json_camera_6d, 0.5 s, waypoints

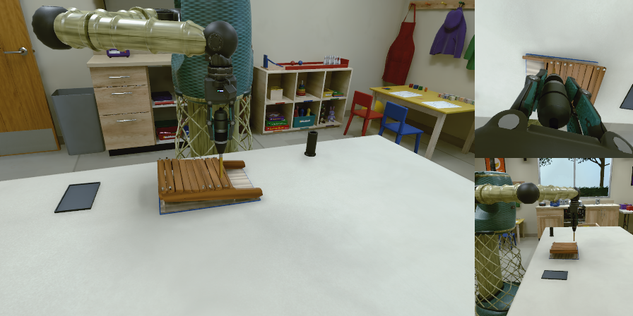R -46 -75 792, -2 89 45, -100 2 -8, 35. Base. Camera 517, 2 -89 -45
{"arm": {"position": [-0.046, -0.075, 0.792], "rotation": [0.084, 0.449, -0.889, -0.996, 0.022, -0.083], "gripper": 0.035}, "base": [0.000, 0.000, 0.000]}

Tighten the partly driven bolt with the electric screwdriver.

{"arm": {"position": [-0.040, -0.063, 0.783], "rotation": [0.254, 0.434, -0.865, -0.967, 0.098, -0.235], "gripper": 0.025}, "base": [0.000, 0.000, 0.000]}
